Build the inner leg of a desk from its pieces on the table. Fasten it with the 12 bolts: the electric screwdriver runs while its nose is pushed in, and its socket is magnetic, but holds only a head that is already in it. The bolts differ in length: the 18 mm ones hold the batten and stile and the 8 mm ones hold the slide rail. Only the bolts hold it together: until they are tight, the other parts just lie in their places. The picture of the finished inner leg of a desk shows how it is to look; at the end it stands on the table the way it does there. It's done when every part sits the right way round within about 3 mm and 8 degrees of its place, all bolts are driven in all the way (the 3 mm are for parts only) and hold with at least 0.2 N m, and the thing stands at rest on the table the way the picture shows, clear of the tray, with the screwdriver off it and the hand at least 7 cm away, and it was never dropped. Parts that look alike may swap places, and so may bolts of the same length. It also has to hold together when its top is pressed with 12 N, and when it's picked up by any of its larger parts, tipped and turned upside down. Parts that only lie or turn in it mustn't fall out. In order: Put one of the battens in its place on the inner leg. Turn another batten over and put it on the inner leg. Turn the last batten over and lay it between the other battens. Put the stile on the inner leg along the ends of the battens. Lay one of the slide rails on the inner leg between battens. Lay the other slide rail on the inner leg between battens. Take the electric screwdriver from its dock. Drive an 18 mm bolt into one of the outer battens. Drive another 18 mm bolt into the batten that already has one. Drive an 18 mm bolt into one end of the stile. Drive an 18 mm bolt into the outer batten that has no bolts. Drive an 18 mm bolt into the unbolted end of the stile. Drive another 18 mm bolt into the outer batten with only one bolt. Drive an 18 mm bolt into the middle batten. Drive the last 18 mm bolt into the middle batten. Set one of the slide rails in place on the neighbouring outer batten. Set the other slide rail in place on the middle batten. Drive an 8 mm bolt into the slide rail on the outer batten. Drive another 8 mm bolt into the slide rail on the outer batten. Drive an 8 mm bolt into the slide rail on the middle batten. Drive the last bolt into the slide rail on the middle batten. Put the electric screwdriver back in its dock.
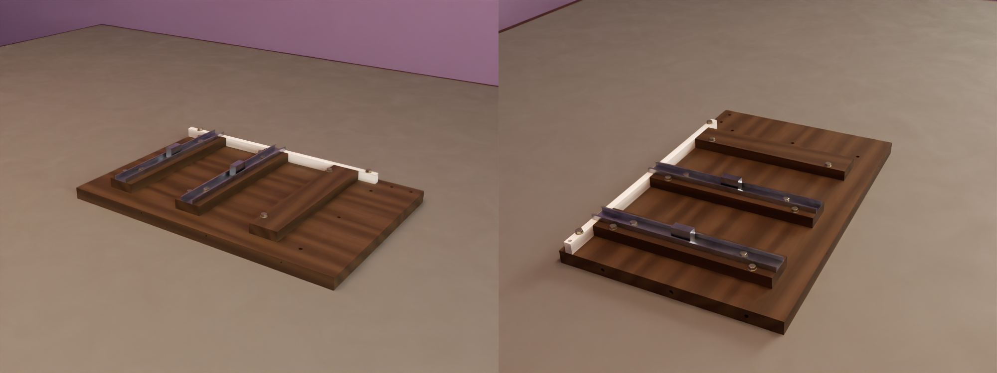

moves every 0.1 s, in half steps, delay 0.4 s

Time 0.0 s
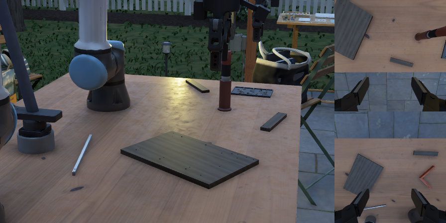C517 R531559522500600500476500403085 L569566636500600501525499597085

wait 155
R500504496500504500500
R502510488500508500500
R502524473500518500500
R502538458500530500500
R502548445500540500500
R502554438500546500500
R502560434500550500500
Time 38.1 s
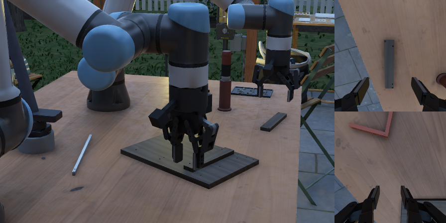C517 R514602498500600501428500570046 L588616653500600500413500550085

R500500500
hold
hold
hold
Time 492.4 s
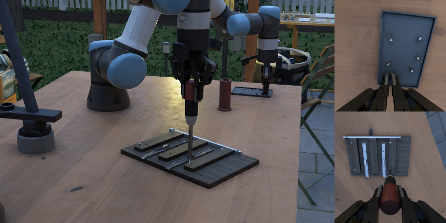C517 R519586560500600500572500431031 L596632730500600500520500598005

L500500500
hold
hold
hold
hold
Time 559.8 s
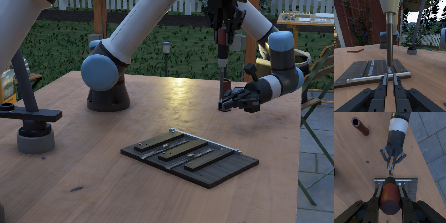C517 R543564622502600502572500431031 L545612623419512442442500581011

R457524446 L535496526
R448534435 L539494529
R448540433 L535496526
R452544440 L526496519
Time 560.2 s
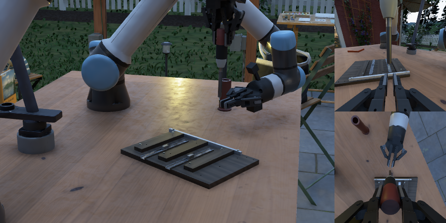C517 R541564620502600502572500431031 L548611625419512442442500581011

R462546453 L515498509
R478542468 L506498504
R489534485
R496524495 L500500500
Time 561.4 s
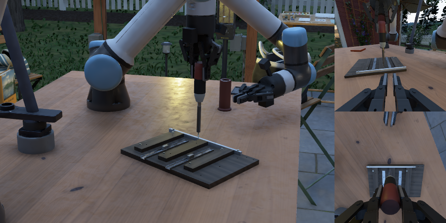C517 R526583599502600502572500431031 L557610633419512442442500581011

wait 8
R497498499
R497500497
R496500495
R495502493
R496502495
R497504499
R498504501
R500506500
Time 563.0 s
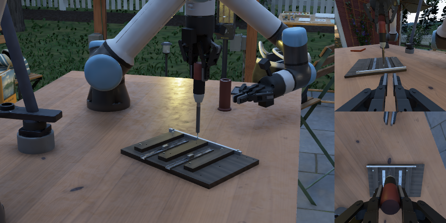C517 R525583599502600502572500431031 L557610633419512442442500581011

R500504500
R500502500
R500500500
hold
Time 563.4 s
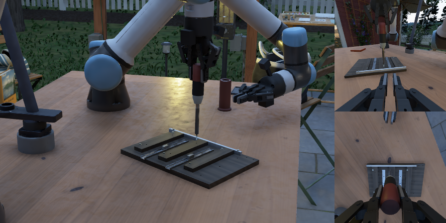C517 R525584598502600502572500431031 L557610633419512442442500581011

hold
hold
hold
hold
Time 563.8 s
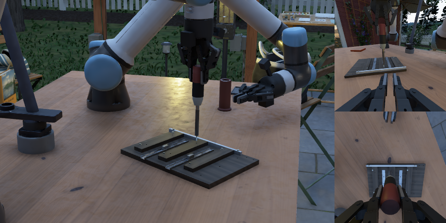C517 R525585598502600502572500431031 L557610633419512442442500581011

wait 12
R500500500 L500500496502500499500
R500504500 L497500488503502497500
R500508500 L494500472503504492500
R500510500 L488502446506506484500
R500512500 L481502425509510476500
R499512498 L478502414511512474500
R499512498 L478502407512514473500
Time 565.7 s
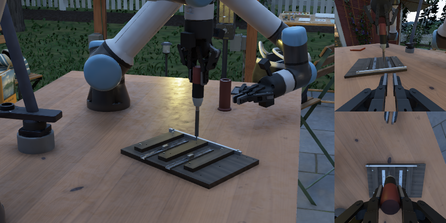C517 R525586598502600502572500431031 L557610631419514443443500582011

R499514498 L477504405512514473500
R500512500 L479504405512514473500
L480506408512516473500
R500510500 L480506408513516475500
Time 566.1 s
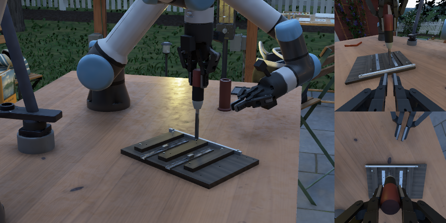C517 R525588598502600502572500431031 L553611614418531451450503586011

L479506409514516477500
L476508419511516480500
L474514435508512483500
L474522455504508489500
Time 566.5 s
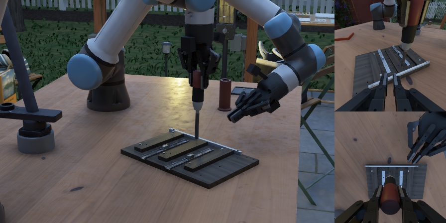C517 R525589598501600502572500431031 L549612594421551466462503592011

R500510500 L474528474502502495500
L473534488
R498510501 L475536493
L480532493
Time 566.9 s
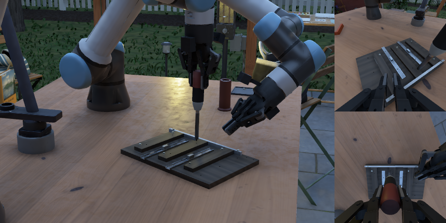C517 R525589599501600502572500431031 L544614578426563479473500596011

L485526496500500500500
R500510500 L491520499
L496516502
L501510502
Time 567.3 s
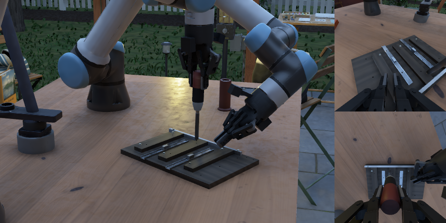C517 R525589599502600501572500431031 L538621574426564480473500596011

L501506502
R499510498 L500502500
hold
hold
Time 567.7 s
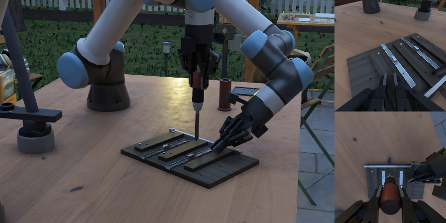C517 R525589599501600501572500431031 L536625574426564480473499596011

hold
hold
hold
R500510500
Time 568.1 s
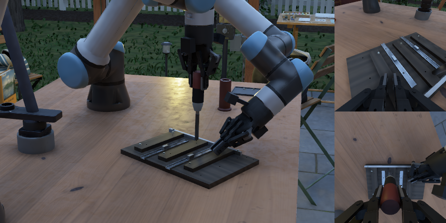C517 R525589598501600502572500431031 L537626574426564480473500596011

hold
R499510498
hold
R500510500
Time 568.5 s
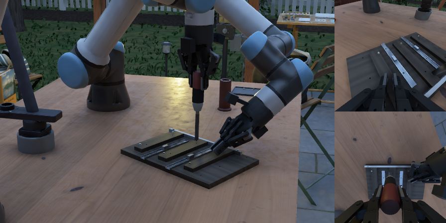C517 R525589598501600502572500431031 L537626574426564480473500596011

hold
R498510501
R497512499
hold
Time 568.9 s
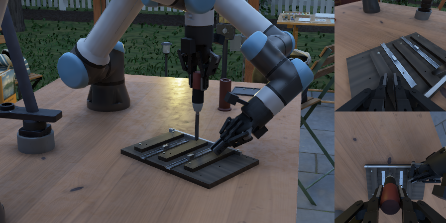C517 R525589598502600502572500431031 L537626574426564480473500596011

hold
R500512500
hold
hold
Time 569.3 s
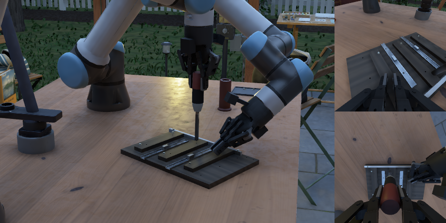C517 R525590599502600502572500431031 L537626574426564480473500596011

hold
hold
hold
hold
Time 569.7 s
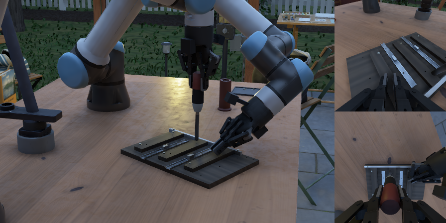C517 R525590599502600502572500431031 L537626574426564480473500596011

R502510499
hold
R500510500
hold
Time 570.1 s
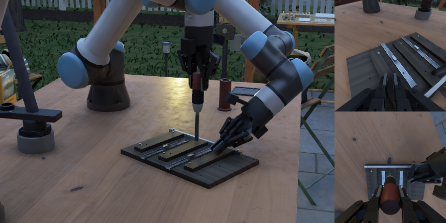C517 R525590599502600502572500431031 L537626574426564480473500596011

hold
hold
hold
hold
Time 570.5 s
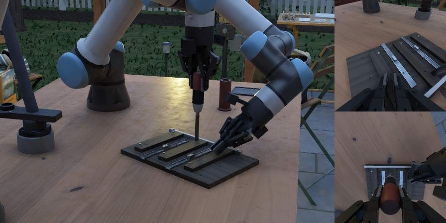C517 R525590599501600502572500431031 L537626574426564480473500596011

R500508500
R499504498
R499496498
R500494500
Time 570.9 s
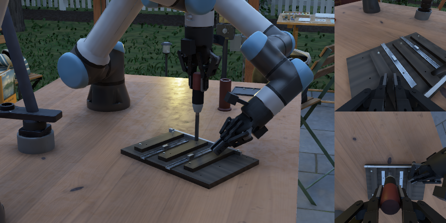C517 R525590599501600502572500431031 L537626574426564480473500596011

R500498500
R500498500
hold
hold
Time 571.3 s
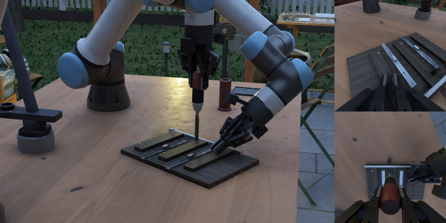C517 R525589598502600502572500431031 L537626574426564479473500596011

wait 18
R500496500
R500492500
R500476500
R500460500
R500462500
R500472500
R500484500 L500498500
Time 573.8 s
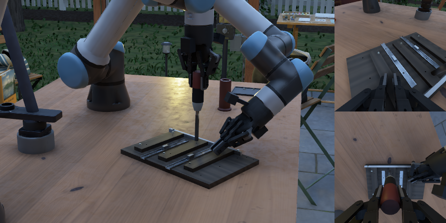C517 R525589598502600502572500431031 L537626574426564479473500596011

L502490499
L500484500
L500484500
L498490501
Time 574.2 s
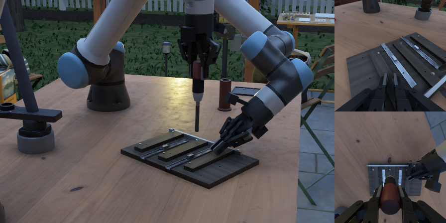C517 R525582598502600502572500431031 L537626574426564479473500596011

hold
hold
hold
hold
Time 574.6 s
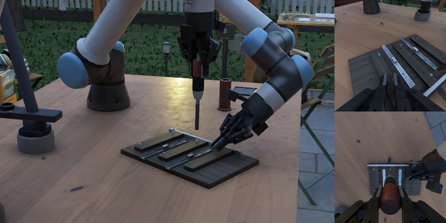C517 R525581598502600502572500431031 L537623574426564480473500596011

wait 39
R499496498
R498492496
R496484486 L502498499
R492476471 L504494500
R488474446 L506482504498502496500
R485476424 L506472508497504493519
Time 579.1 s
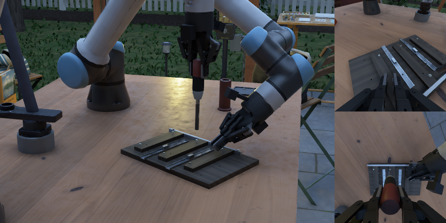C517 R525581598502600502572500431031 L536622574426564480473500596011

R479480411 L492470512492512482500
R474480403 L475474517486522471500
R473482401 L450482521482534458500
R474482403 L435496526480542448500
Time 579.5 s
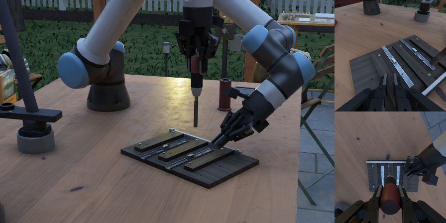C517 R523577592502600502572500431031 L537621574427565480474500596011

R475482400 L424500526482550442500
R475482400 L422502527486554441500
R473482396 L420500526492558440500
R476482397 L426498525499558446500
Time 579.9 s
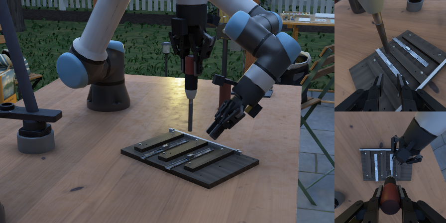C517 R518573571502600503572500431031 L532616578438577484490513599030

R475482400 L436496523502552454500
R474484403 L446498521503542462500
R475484400 L461498515504530474500
R474484403 L479500507505516487500
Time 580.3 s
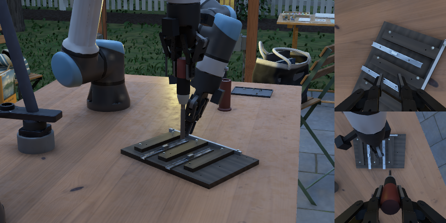C517 R513569549502600503572500431031 L515616584471595492537518591030

R475484402
R476484404 L498500501501502497500
R479484415
R482484432
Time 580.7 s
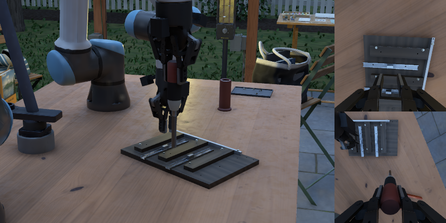C517 R507566527502600503572500431031 L504616588498600499567502574030

R489490455
R493494475
R497496488
hold
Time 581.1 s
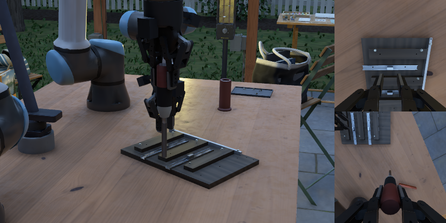C517 R502563507502600503572500431031 L503616589501600501570499572030

hold
hold
hold
hold
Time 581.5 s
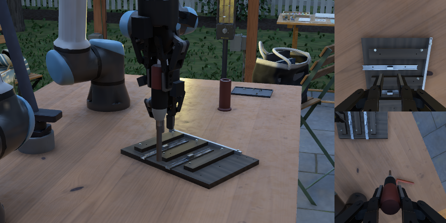C517 R500562500502600502572500431031 L503616588501600501569499572030

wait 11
L500508500
L500518500
L500534500
L499546498
L499544498
L500532500
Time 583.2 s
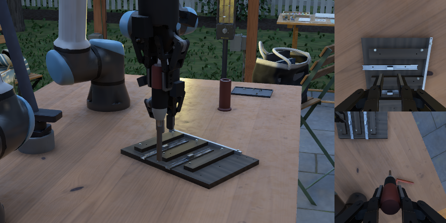C517 R500562500502600502572500431031 L503616588501600501569499572030

L500520500
L500512500
hold
L500502500
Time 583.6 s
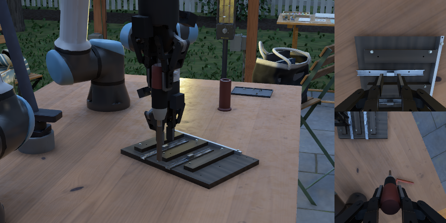C517 R500562500502600502572500431031 L503625588500600501569499572030

hold
hold
hold
hold
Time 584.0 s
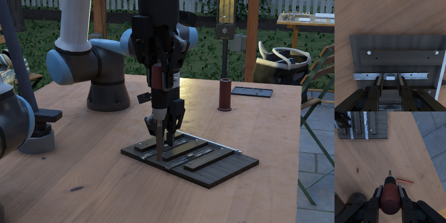C517 R500562500502600502572500431031 L503628588501600501569499572030

hold
hold
L500500500500500500477
hold
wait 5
